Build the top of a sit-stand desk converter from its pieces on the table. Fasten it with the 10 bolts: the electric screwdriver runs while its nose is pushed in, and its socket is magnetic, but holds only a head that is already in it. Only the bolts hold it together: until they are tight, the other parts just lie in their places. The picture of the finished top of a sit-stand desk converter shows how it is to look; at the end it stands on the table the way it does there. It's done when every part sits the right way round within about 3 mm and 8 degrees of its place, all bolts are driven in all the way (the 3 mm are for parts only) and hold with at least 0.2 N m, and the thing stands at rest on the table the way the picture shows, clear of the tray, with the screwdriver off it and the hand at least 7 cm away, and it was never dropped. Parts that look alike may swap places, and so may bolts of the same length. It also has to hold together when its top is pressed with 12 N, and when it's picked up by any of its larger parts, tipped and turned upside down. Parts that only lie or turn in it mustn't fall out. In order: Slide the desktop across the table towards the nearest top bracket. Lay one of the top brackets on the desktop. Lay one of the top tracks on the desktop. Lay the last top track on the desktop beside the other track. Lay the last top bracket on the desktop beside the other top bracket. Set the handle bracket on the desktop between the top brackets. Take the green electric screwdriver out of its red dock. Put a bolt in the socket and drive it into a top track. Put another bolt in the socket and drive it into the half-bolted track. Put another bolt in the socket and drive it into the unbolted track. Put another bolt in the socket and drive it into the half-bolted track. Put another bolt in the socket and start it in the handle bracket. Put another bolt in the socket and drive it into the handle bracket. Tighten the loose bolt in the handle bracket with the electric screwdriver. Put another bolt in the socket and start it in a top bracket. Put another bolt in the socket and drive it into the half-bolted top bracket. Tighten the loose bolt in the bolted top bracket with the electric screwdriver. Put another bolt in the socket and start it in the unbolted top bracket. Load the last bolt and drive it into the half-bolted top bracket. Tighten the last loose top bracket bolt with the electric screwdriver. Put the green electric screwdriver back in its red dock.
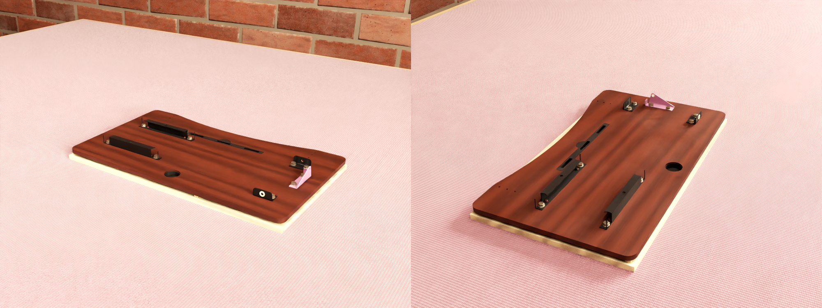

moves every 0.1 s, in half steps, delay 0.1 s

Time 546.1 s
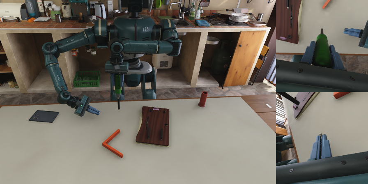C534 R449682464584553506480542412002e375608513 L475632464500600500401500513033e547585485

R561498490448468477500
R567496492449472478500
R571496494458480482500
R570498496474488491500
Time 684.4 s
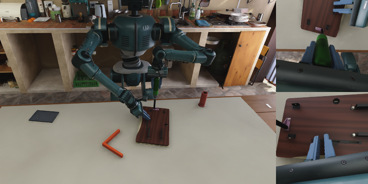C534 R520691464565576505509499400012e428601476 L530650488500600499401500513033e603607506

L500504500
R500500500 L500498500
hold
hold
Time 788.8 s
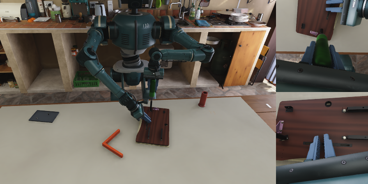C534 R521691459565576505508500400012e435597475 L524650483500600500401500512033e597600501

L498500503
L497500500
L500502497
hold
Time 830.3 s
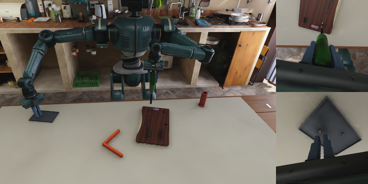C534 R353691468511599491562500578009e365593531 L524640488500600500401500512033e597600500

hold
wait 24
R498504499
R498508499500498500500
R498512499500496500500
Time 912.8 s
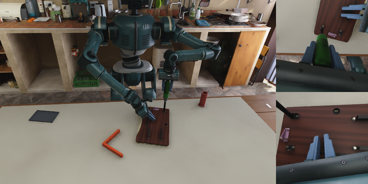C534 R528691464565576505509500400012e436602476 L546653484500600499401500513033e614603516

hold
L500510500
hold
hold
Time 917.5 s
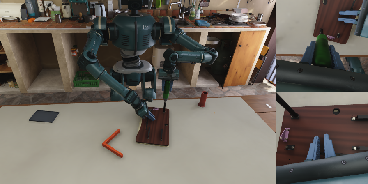C534 R528691463565576505509500400012e436602476 L545650480501600499401501513033e610609515

L500504500
L500504500
R500500500 L500498500
hold
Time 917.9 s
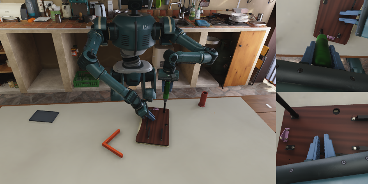C534 R528691463565576505509500400012e436602476 L545651480501600499401501513033e610609515

hold
hold
hold
hold
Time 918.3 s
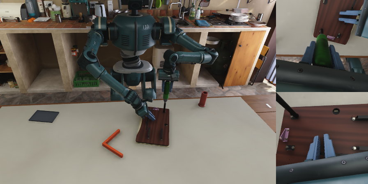C534 R528691463565576505509500400012e436602476 L545651480501600500401501513033e610609515

hold
hold
hold
hold
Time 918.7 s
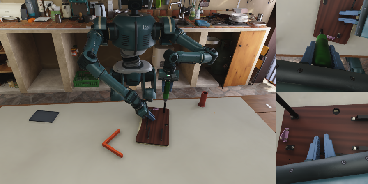C534 R528691463565576505509500400012e436602476 L545651480500600500401501513033e610609515

hold
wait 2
L500500500
L502500501
L502502501
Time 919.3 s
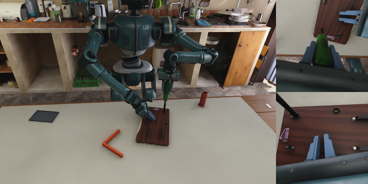C534 R528691463565576505509500400012e436602476 L545651480501600500401501513033e610609515

L499502502
hold
L498502499
hold
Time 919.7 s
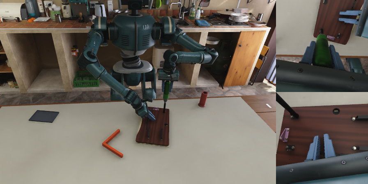C534 R528691463565576505509500400012e436602476 L545651480501600499401501513033e610609515

L500502497
hold
L504502498
L503500500
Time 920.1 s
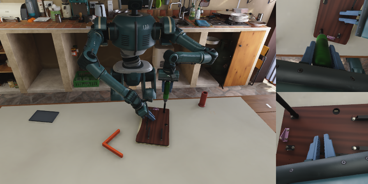C534 R528691463565576505509500400012e436602476 L545651480501600500401501513033e610609515

L502500501
L500500503
L499502502500500500500
hold
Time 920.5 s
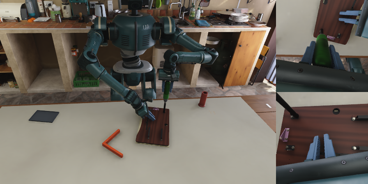C534 R528691463565576505509500400012e436602476 L545651480500600499401500513033e610609515

L498500499
hold
hold
hold
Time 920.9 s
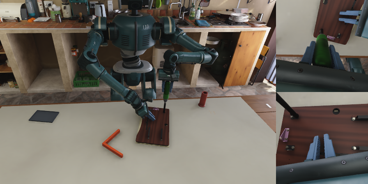C534 R528691463565576505509500400012e436602476 L545651480500600500401501512033e610609515

L500500500
hold
hold
hold
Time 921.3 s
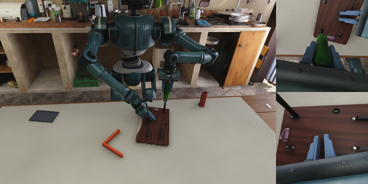C534 R528691463565576505509500400012e436602476 L545651480500600500401500513033e610609515

Le496518505
hold
hold
hold
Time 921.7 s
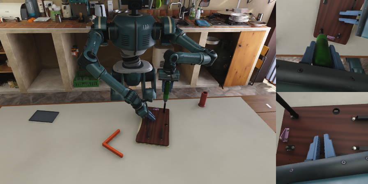C534 R528691463565576505509500400012e436602476 L545651480500600500401500513033e610612515

hold
hold
hold
L500504500
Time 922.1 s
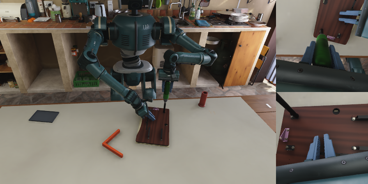C534 R528691463565576505509500400012e436602476 L545651480500600500401500513033e610612515

L500508500
hold
L500508500
L500508500
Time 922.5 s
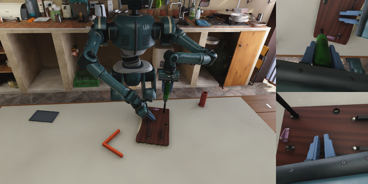C534 R528691463565576505509500400012e436602476 L545652480500600500401500513033e610612516

L500508500
L500510500
hold
hold
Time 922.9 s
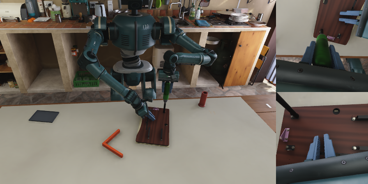C534 R528691463565576505509500400012e436602476 L545652480500600500401500512033e610612516

L500508500
L500510500
hold
hold
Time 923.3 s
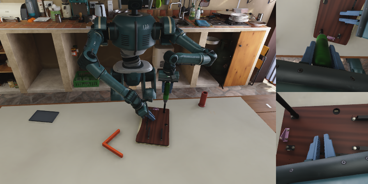C534 R528691464565576505509500400012e436602476 L545652480501600500401501513033e609612516

hold
L500510500
hold
hold
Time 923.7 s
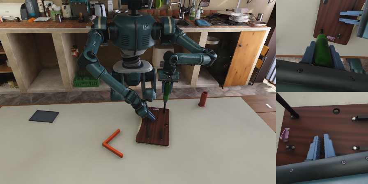C534 R528691463565576505509500400012e436602476 L545653480500600500401501513033e609612516

L500510500
hold
hold
L500510500
